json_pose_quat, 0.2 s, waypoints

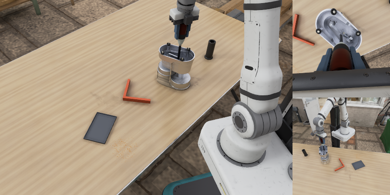R 104 -495 1047, 0 -1 -100, -99 -11 0, 37. Base. Camera 508 372 1679, -19 -65 -74, -96 27 1
{"arm": {"position": [0.104, -0.495, 1.047], "rotation": [0.006, 0.746, -0.666, 0.004], "gripper": 0.037}, "base": [0.000, 0.000, 0.000]}

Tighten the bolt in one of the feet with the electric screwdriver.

{"arm": {"position": [0.104, -0.494, 1.043], "rotation": [0.005, 0.751, -0.661, 0.002], "gripper": 0.000}, "base": [0.000, 0.000, 0.001]}
